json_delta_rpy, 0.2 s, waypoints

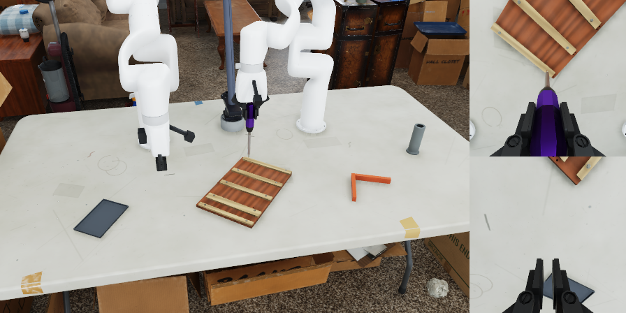R 433 -300 150, 0 0 -100, 100 0 0, 10. L 275 12 211, 5 -2 -100, 1 -100 2, 27. Camera 1471 -266 861, -81 15 -56, 18 98 0

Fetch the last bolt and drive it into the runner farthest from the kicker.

{"right": {"position": {"x": -0.6, "y": 0.8, "z": 0.3}}, "left": {"position": {"x": -0.5, "y": 0.5, "z": -2.5}, "rotation": {"roll": -0.6, "pitch": -0.3, "yaw": -0.2}, "grip": 0.02}}
